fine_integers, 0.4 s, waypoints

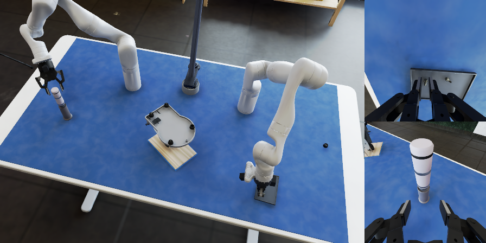R 313 -647 147, 59 49 -64, 64 -77 0, 58. L 548 450 43, 0 14 -99, -100 -2 0, 14. Camera 1166 220 1309, -57 -13 -81, -24 97 2
31312,-64706,14700,-24550,-8944,-11480,5846,54846,44979,4327,-21622,21281,1542,1443

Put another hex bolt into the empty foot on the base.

31317,-64706,14701,-24524,-8949,-11507,5845,54657,44722,2751,-21240,21660,1522,1444
